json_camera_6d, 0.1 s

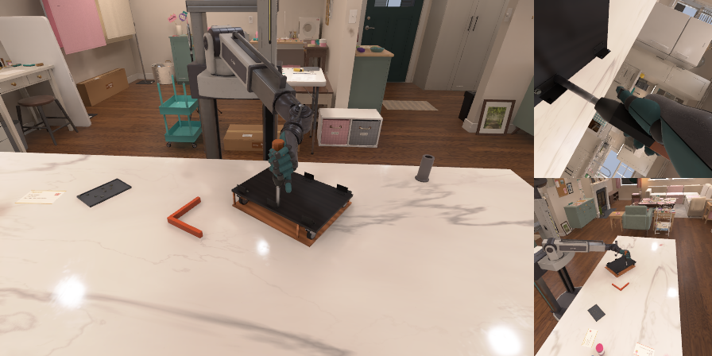R -10 -11 752, -84 48 -25, 50 49 -72, 0, tips 65 96 79, 21 41 86, 5 32 79, -11 31 74, -28 38 72. Base. Camera 573, -1 -86 -52
{"arm": {"position": [-0.010, -0.011, 0.752], "rotation": [0.224, 0.725, 0.651, 0.497, 0.490, -0.716], "gripper": 0.000, "thumb": [0.065, 0.096, 0.079], "index": [0.021, 0.041, 0.086], "middle": [0.005, 0.032, 0.079], "ring": [-0.011, 0.031, 0.074], "little": [-0.028, 0.038, 0.072]}, "base": [0.000, 0.000, 0.000]}

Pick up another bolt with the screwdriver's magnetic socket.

{"arm": {"position": [-0.011, -0.010, 0.752], "rotation": [0.218, 0.729, 0.648, 0.496, 0.490, -0.717], "gripper": 0.000, "thumb": [0.064, 0.095, 0.080], "index": [0.021, 0.039, 0.079], "middle": [0.005, 0.032, 0.072], "ring": [-0.011, 0.031, 0.069], "little": [-0.028, 0.037, 0.070]}, "base": [0.000, 0.000, 0.000]}
